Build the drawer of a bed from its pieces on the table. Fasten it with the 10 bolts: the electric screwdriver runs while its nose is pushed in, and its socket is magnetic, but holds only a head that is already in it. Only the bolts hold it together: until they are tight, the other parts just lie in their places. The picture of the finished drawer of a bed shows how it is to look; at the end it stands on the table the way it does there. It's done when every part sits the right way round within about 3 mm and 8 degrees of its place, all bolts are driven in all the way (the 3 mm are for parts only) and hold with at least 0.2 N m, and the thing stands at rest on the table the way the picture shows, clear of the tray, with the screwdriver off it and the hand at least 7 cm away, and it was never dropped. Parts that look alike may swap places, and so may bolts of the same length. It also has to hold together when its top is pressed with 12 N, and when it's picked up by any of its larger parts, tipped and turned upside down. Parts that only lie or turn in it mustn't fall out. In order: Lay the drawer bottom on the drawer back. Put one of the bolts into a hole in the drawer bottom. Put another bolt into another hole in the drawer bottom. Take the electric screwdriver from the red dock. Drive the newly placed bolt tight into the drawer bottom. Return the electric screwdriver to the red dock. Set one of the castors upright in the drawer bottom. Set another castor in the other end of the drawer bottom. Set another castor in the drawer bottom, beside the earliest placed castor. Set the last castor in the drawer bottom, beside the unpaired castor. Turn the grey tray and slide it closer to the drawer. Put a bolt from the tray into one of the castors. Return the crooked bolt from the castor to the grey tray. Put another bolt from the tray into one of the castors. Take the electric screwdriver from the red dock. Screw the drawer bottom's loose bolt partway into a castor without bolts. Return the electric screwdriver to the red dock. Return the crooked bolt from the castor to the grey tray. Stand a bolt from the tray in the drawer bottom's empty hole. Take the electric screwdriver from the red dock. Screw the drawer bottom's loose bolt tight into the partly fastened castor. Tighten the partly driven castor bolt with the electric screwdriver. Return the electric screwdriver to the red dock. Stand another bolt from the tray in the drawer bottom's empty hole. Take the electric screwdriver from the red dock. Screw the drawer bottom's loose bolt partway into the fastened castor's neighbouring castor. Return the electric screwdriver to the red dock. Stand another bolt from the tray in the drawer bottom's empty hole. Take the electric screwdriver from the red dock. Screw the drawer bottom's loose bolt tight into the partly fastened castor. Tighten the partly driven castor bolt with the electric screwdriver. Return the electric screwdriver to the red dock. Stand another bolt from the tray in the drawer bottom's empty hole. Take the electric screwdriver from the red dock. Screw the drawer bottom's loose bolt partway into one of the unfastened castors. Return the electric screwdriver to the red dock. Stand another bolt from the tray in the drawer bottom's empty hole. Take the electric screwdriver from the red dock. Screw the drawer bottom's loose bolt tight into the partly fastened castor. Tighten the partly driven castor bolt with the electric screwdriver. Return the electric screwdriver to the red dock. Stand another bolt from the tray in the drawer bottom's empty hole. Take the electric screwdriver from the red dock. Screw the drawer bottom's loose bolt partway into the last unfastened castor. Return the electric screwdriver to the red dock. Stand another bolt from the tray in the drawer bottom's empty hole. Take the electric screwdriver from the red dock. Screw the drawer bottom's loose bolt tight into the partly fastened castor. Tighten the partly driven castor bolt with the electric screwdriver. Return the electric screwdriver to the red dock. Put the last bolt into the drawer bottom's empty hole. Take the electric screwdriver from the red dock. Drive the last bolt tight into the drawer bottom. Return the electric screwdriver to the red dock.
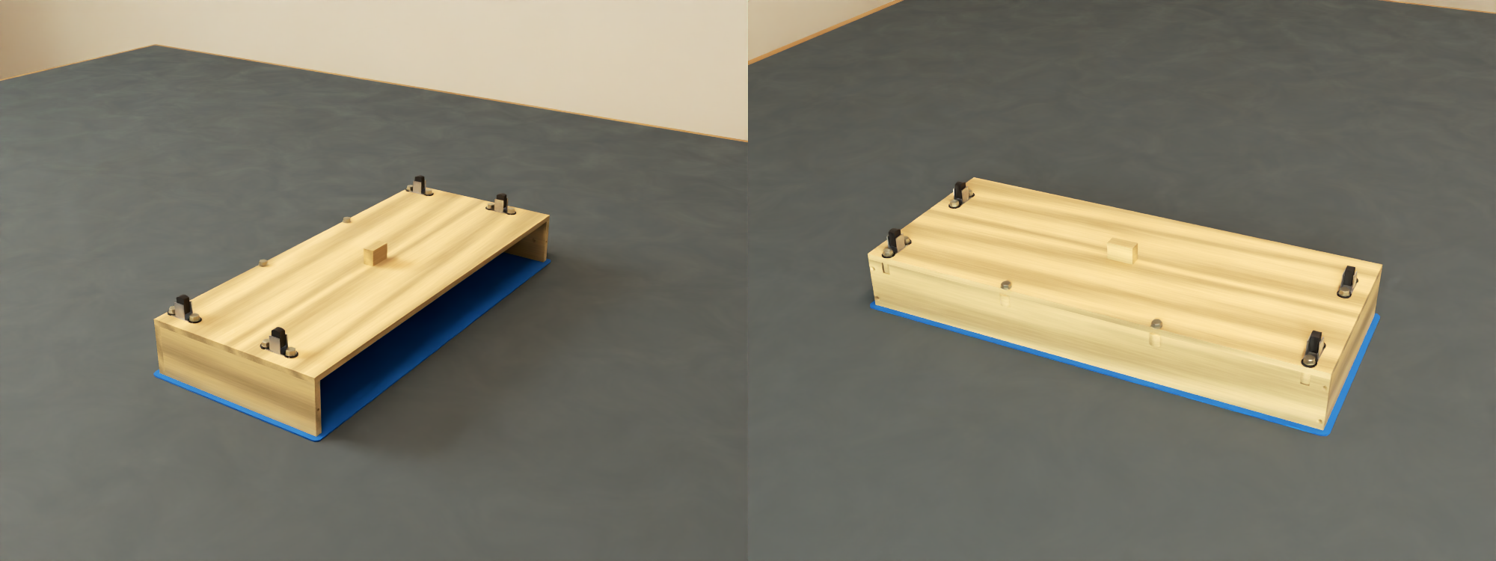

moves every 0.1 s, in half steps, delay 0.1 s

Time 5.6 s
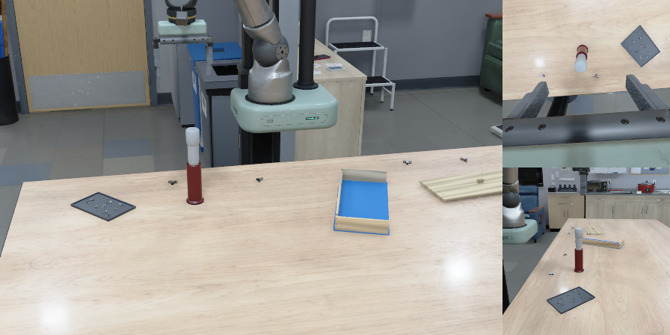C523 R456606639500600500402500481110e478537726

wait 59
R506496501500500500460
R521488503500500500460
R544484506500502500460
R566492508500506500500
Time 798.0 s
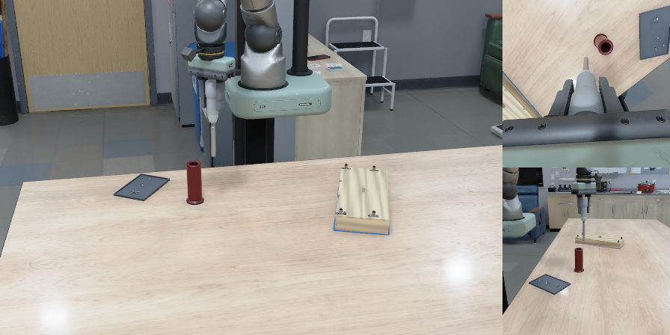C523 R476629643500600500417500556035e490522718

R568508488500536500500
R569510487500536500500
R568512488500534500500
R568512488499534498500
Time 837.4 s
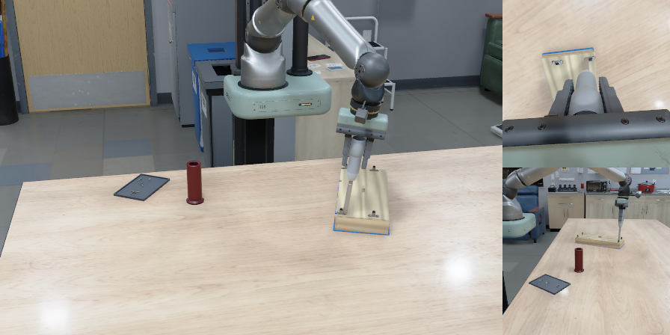C523 R557652605490599503402489517035e525563679

R500508500
hold
hold
R500508500
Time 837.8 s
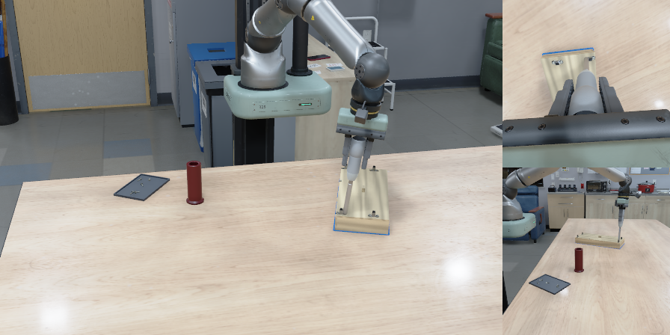C523 R557652605490599503402489517035e525563679

hold
hold
R500508500
R500510500
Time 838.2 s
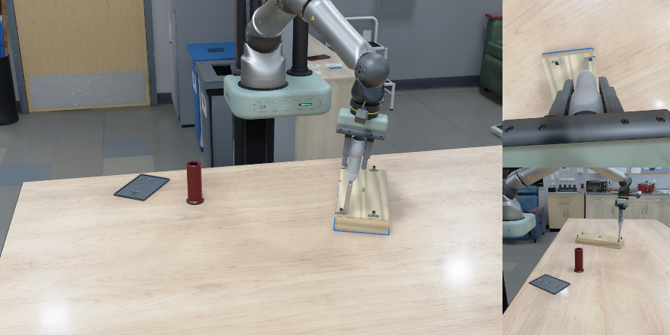C523 R557652605490599503402489517035e525563679

hold
hold
hold
hold
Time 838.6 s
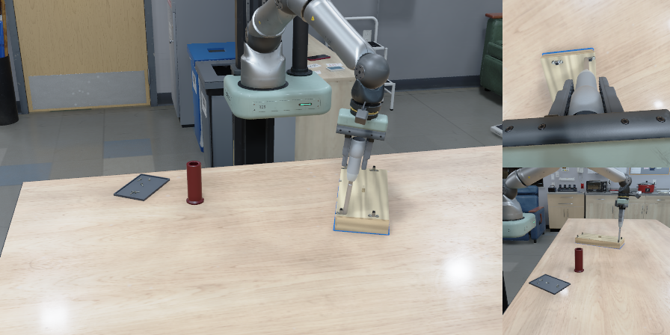C523 R557652605490599503402489517035e525563679

hold
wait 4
R500504500
R500498500
hold
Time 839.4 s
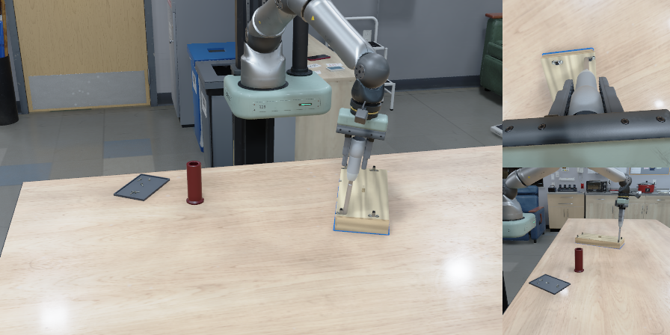C523 R557652605490599503402489517035e525563679

hold
hold
hold
hold
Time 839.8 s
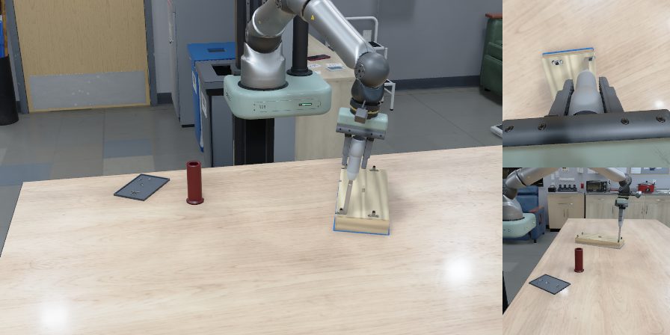C523 R557652605490599503402489517035e525563679

hold
hold
R502502506494500502500
R504502515487498503500
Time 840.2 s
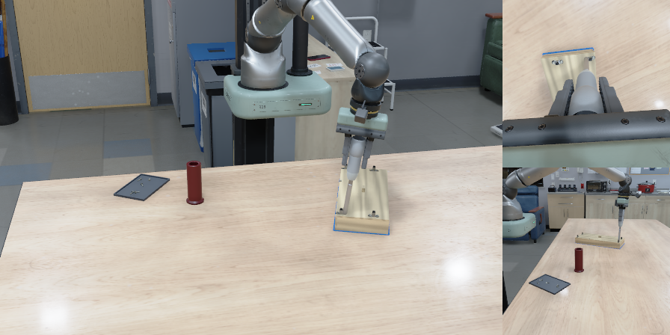C523 R557652606489599501402489518035e525561680

R514504520483498511500
R528508518485500523500
R538510518487500531500
R540512517485500533500
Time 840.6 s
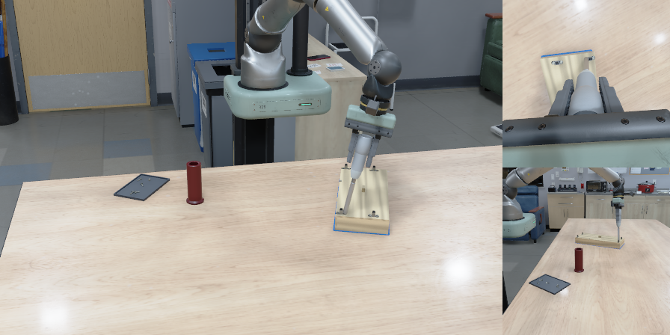C523 R563653610473596488405475519035e535557685

R533510515489500525500e554516512
R523506509495500512500
R511500504
R504492502502500493500
